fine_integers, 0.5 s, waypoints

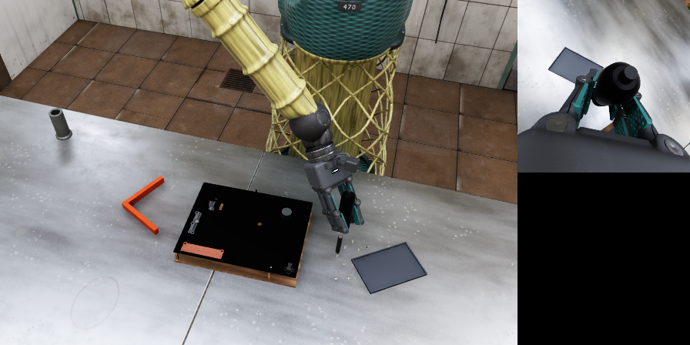R 728 21 909, 49 42 -77, 64 -77 -2, 29. Base. Camera 1410 -82 1762, -68 -9 -73, -13 99 0
72828,2125,90912,-25785,-9205,-9302,2903,0,0,0

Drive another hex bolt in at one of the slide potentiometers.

72881,2117,90315,-25773,-9207,-9316,0,-1,0,-1
